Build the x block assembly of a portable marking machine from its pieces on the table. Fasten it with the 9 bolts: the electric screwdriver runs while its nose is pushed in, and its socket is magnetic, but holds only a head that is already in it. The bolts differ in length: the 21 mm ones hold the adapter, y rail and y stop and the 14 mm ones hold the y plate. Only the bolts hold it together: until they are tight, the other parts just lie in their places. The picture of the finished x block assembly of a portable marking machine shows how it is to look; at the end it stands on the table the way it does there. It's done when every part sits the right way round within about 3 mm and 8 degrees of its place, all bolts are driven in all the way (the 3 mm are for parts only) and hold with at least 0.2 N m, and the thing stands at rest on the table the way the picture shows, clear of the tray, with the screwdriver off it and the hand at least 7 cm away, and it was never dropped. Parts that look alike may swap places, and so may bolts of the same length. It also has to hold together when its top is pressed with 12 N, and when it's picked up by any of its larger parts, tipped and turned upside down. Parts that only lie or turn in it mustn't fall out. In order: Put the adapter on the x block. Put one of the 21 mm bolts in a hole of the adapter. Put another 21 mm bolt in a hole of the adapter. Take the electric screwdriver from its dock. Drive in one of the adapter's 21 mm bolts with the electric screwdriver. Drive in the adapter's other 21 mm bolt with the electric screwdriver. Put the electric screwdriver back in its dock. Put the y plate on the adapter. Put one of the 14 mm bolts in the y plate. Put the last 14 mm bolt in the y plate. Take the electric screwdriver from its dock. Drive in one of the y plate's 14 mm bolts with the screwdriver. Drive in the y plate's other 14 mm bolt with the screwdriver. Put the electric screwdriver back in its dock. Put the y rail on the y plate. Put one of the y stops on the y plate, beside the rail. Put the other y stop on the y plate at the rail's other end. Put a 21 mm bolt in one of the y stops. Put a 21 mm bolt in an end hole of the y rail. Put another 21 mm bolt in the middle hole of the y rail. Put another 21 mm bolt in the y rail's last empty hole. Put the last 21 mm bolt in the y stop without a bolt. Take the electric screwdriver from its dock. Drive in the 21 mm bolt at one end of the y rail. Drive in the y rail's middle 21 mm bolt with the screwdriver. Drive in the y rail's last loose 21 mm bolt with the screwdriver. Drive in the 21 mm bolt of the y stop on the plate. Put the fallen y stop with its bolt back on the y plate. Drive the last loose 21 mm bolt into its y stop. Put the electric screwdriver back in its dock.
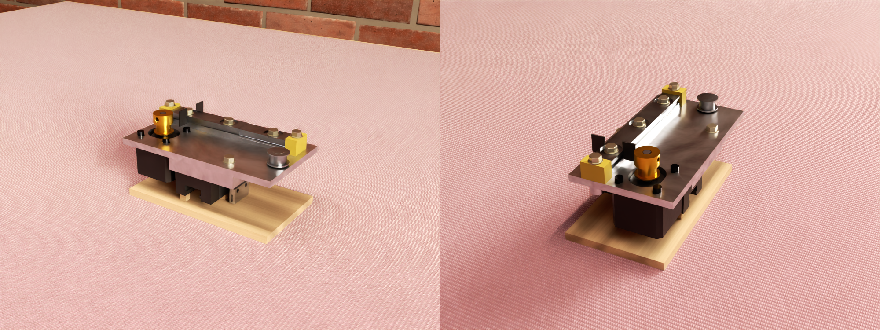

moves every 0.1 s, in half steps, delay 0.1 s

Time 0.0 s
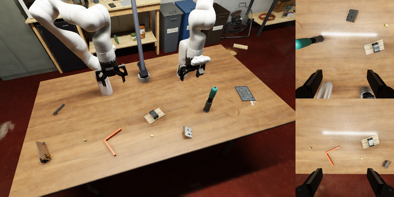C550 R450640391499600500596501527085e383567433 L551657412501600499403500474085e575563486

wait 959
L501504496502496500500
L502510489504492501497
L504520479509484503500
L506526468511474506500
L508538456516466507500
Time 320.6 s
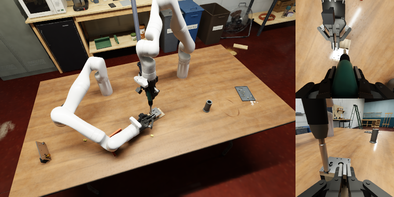C550 R497721394571518568569499428007e373674367 L493682404499600498429501571036e518576476

L500506500
hold
hold
hold
hold
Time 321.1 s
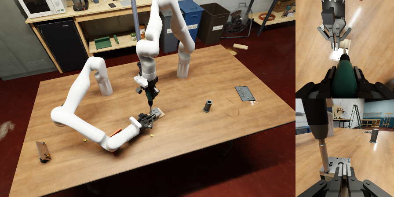C550 R497721394571518568569499428007e373674367 L493682404499600498429501571036e518576476

L500506500
L500506500
L500508500
hold
hold
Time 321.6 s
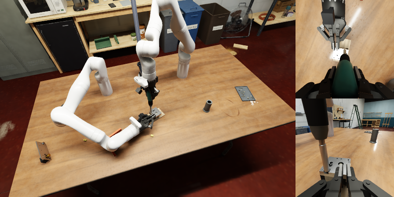C550 R497721394571518568569499428007e373674367 L493683404499600498429501571036e518576475

hold
L500508500
hold
hold
hold
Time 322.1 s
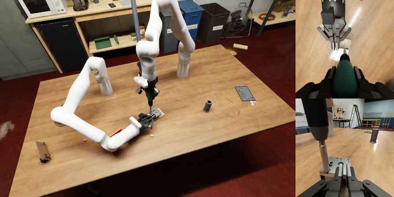C550 R497721394571518568569499428007e373674367 L493683404499600498429501571036e518576475

hold
hold
Le509496494
hold
hold
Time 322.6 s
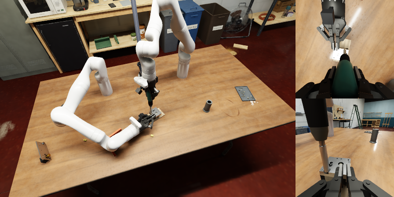C550 R497721394571518568569499428007e373674367 L493683404499600498429501571036e518576475

L500506500
L500508500
hold
hold
hold
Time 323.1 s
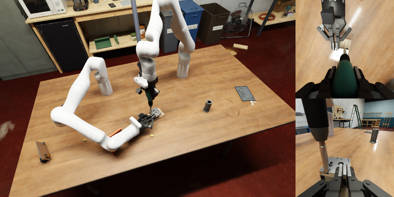C550 R497721394571518568569499428007e373674367 L493683404499600498429501570036e519575475

L500508500
hold
hold
hold
hold
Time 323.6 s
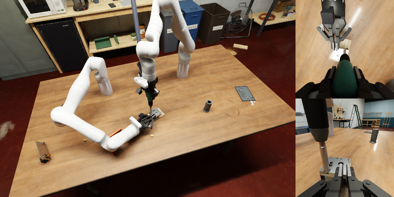C550 R497721394571518568569499428007e373674367 L493684404499600498429501570036e519575475

hold
hold
L500508500
hold
hold
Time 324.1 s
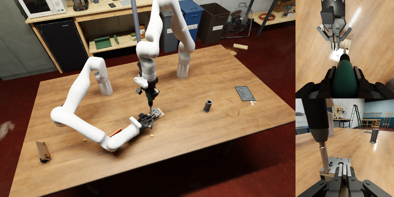C550 R497721394571518568569499428007e373674367 L493684404499600498429501570036e519576475

hold
hold
hold
L500508500
hold
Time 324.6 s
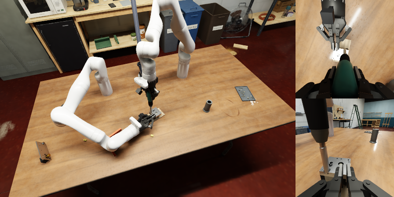C550 R497721394571518568569499428007e373674367 L493684404499600498429501570036e519576475

hold
hold
hold
L500508500
hold
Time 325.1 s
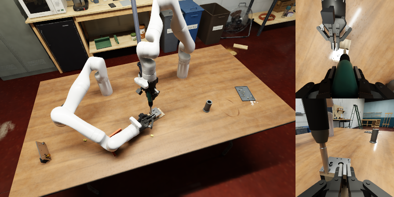C550 R497721394571518568569499428007e373674367 L493684404499600498428500570036e519576475

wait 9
L500508500
hold
hold
hold
hold
hold
hold
hold
hold
Le513496492
hold
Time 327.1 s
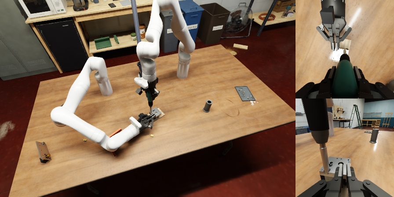C550 R497721394571518568569499428007e373674367 L493684404499600498429501570036e519576475

hold
hold
hold
hold
hold
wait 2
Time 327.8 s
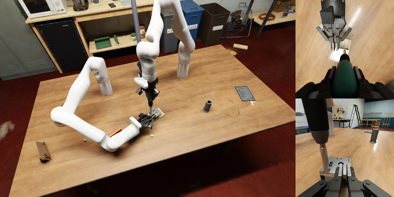C550 R497721394571518568570499428007e373674367 L493684404499600498429501571036e520575474

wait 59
L500506500
L500502500
L500496500
L500486500
L502472498
L508450499
L516436499500496500500
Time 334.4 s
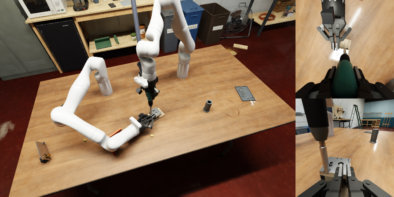C550 R497721394571518568570499428007e373674367 L493682404499600498429501571036e521574474

L531442501500490500500
L541446501500486500500
R500508502 L559450502500482500500
R498504502498500502504 L576456505500476500500
R498496500 L591464506500474500500
